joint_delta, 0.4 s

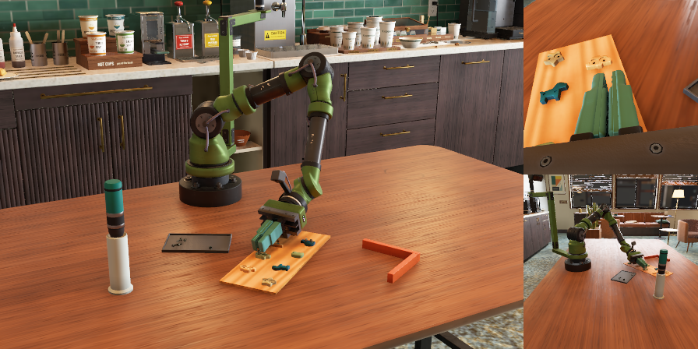R joints -14 61 -43 120 -85 43 -27, 253 -342 37, -25 -92 -31, -97 26 1, 6. Camera 664 -1599 605, -29 91 -30, 95 31 0

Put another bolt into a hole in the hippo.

R502507503498499499508494
